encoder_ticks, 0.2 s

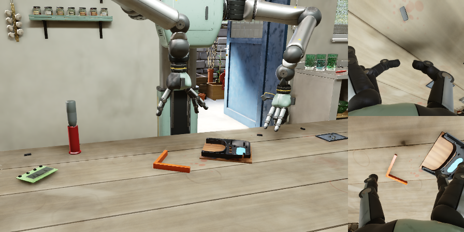R joints 102 33 -124 117 -61 -3 80, 440 -164 939, 0 0 -100, 0 100 0, 126, tips 0 -76 145, 23 103 129, 0 74 147, -23 103 129. L joints 80 61 -118 112 -57 -18 79, 392 327 827, 0 0 -100, -53 84 0, 24, tips 0 22 129, 23 -102 129, 0 -20 130, -23 -99 132. Torso joints 827. Base. Camera 1482 -482 1211, -93 27 -26, 28 96 0
3206,2424,642,3375,1349,2016,2958,126,0,-76,145,23,103,129,0,74,147,-23,103,129,2955,2737,704,3319,1404,1846,2952,24,0,22,129,23,-102,129,0,-20,130,-23,-99,132,827,0,0,2048

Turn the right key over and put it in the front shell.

3206,2424,642,3374,1349,2016,2958,126,0,-75,145,23,103,129,0,74,147,-23,103,129,2951,2821,697,3319,1425,1852,2858,24,0,22,129,23,-102,129,0,-20,131,-23,-103,128,827,0,0,2048
